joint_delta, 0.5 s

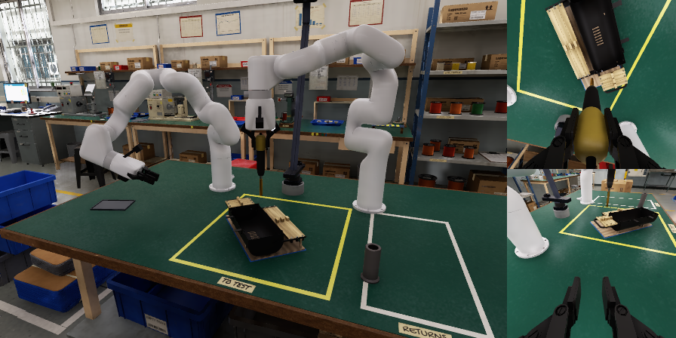R joints -31 31 -16 105 29 108 -166, 367 -482 135, -28 86 -42, 95 31 0, 30. L joints 24 -8 30 114 4 73 -107, 306 -36 293, 1 1 -100, 34 -94 0, 34. Camera 1280 342 530, -88 -37 -30, -38 92 -2

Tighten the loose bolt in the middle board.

R501499500500500499501500 L500482492572509446485466
